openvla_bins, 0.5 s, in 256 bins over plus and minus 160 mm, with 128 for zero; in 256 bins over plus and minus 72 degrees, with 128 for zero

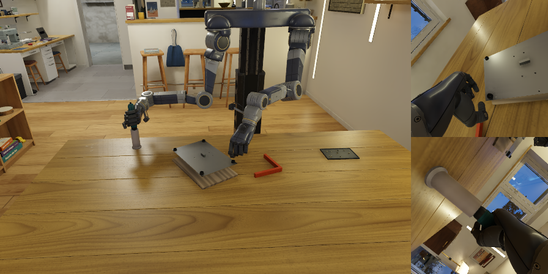R -406 -65 1341, -81 35 -48, 59 48 -65, 0, tips 35 62 103, 20 36 68, 6 36 69, -9 32 67, -21 30 65. L 130 77 1154, 1 89 45, 60 -37 71, 14, tips 18 -26 106, 17 -68 108, 7 -44 74, -10 -40 66, -21 -39 60. Base. Camera 677, -2 -90 -44

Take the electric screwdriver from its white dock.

128 128 128 128 128 128 0 128 128 128 128 129 130 128 128 129 127 128 129 128 127 130 128 128 128 128 128 128 39 128 128 128 128 128 128 128 128 128 128 128 128 128 128 128 128 128 128
